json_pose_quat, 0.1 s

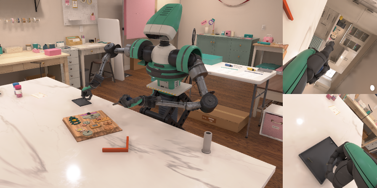R 375 -474 20, 1 -5 -100, 22 -97 5, 0, tips 18 39 106, 19 52 108, 7 45 65, -10 42 58, -21 41 53. L 554 110 274, 55 -39 74, -83 -14 54, 0, tips 64 -96 79, 22 -37 73, 5 -36 74, -11 -29 66, -28 -38 71. Base. Camera 1409 1031 713, -70 -63 -34, -68 74 2
{"right": {"position": [0.375, -0.474, 0.020], "rotation": [0.024, 0.994, 0.110, 0.000], "gripper": 0.000, "thumb": [0.018, 0.039, 0.106], "index": [0.019, 0.052, 0.108], "middle": [0.007, 0.045, 0.065], "ring": [-0.010, 0.042, 0.058], "little": [-0.021, 0.041, 0.053]}, "left": {"position": [0.554, 0.110, 0.274], "rotation": [0.654, 0.353, 0.057, 0.667], "gripper": 0.000, "thumb": [0.064, -0.096, 0.079], "index": [0.022, -0.037, 0.073], "middle": [0.005, -0.036, 0.074], "ring": [-0.011, -0.029, 0.066], "little": [-0.028, -0.038, 0.071]}, "base": [0.000, 0.000, 0.000]}

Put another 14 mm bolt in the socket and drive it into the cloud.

{"right": {"position": [0.375, -0.474, 0.027], "thumb": [0.018, 0.042, 0.105], "index": [0.019, 0.050, 0.106], "little": [-0.021, 0.040, 0.053]}, "left": {"position": [0.554, 0.110, 0.275], "rotation": [0.654, 0.354, 0.059, 0.666], "index": [0.022, -0.039, 0.068], "middle": [0.005, -0.038, 0.068], "ring": [-0.011, -0.031, 0.061], "little": [-0.028, -0.039, 0.068]}}
